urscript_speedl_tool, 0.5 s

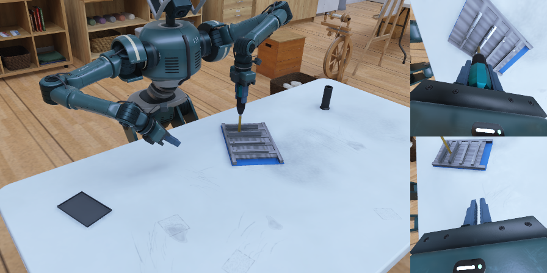R -85 677 1121, 66 66 35, 48 -1 -88, 8. L 158 625 1381, 1 100 0, 48 -1 -87, 33. Base. Camera 1575, 1 50 86, 100 -3 0

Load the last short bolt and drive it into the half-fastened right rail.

speedl(in_tool([0.000, 0.000, 0.000, 0.00, 0.00, 0.00]), a=5) # right
rq_move(235) # right
speedl(in_tool([0.002, -0.001, 0.000, 0.00, 0.00, 0.00]), a=5) # left
rq_move(254) # left
set_base([0.000, 0.000, 0.000])
